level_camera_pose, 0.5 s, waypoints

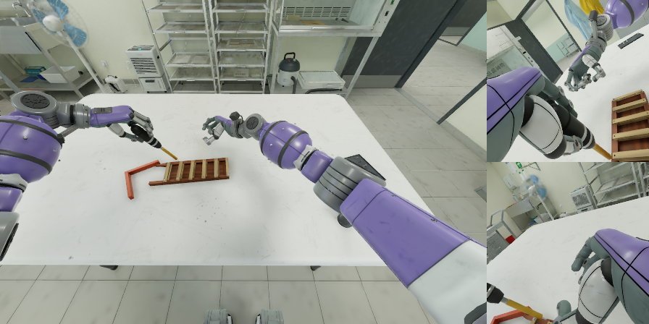R -153 401 468, -85 49 -21, -24 0 97, 29, tips 16 17 107, 16 77 108, 6 43 74, -10 41 66. L -324 354 412, 35 91 20, -80 41 -44, 22, tips 15 -25 124, 23 -62 125, 5 -61 125, -10 -43 56. Base. Head 0 50. Camera 1308, 0 77 64, 100 0 0
R462600367415549479476500597029t500500500i500500500m500500500r500500500 L419588353535591520420541456022t500500500i500500500m500500500r500500500 B500500500 E500500

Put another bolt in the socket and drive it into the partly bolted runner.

R462600367415549479476500597028t500501500i500499500r500500499 L419588353535592520420540456007t502478494i499509497m501512494
